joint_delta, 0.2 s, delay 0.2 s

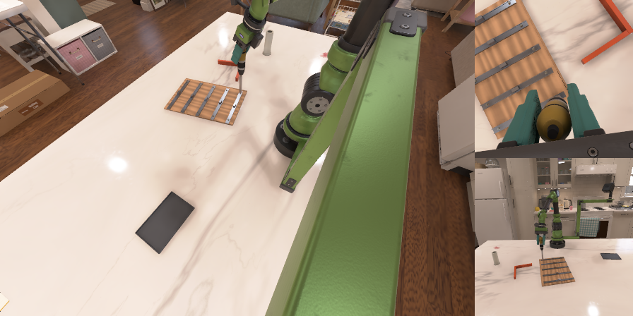R joints -10 -9 -35 132 -5 37 149, 319 -128 170, 41 -5 -91, -12 -99 0, 35. Camera 12 442 530, 24 -44 -87, -88 -48 0

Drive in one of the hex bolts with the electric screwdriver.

R497510493507518483490490
